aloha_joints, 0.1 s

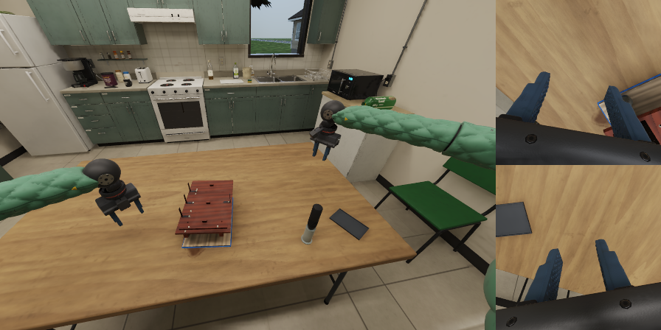R joints 91 65 -92 102 -90 89 -89, 762 -456 1043, 0 0 -100, 82 57 0, 40. L joints 81 69 -92 123 -99 83 94, 620 355 951, 1 1 -100, 64 -77 0, 64. Torso joints 717. Base. Camera 148 -14 1491, 79 -13 -60, -16 -99 0
[1.413, 1.211, -1.606, 2.152, -1.730, 1.448, 1.646, 0.58, 1.582, 1.143, -1.602, 1.773, -1.575, 1.547, -1.553, 0.36, 0.717, 0.000, 0.000, 0.000]

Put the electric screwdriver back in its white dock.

done
